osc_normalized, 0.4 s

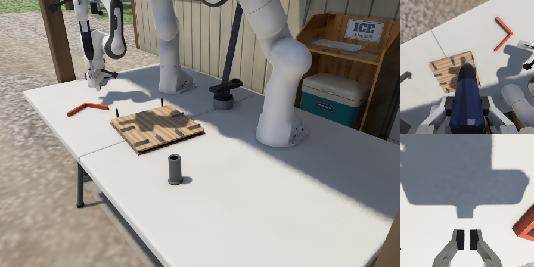R 422 -482 57, 0 1 -100, 61 79 1, 7. L 550 -162 407, 0 0 -100, -37 -93 0, 33. Camera 945 967 587, -56 -67 -48, -77 64 0

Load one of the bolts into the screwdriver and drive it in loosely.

[-0.173, -0.532, -0.014, -0.009, 0.000, 0.255, 0.79, 0.001, 0.005, 0.000, 0.000, 0.000, 0.001, 1.00]
